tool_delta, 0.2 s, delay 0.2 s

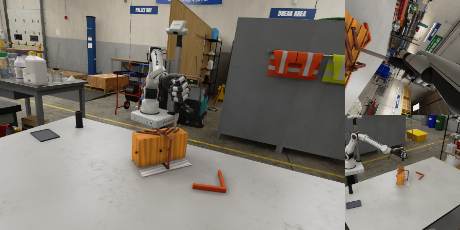R 19 192 799, -21 27 -94, 97 -9 -24, 0, tips 92 136 113, 31 50 89, 8 54 78, -17 57 81, -41 61 67. Base. Camera 503, 3 30 95, 100 -10 0

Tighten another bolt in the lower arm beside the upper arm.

R485501496500501500500t500500501i500501498m500502499r500503498l500500500 B500500500
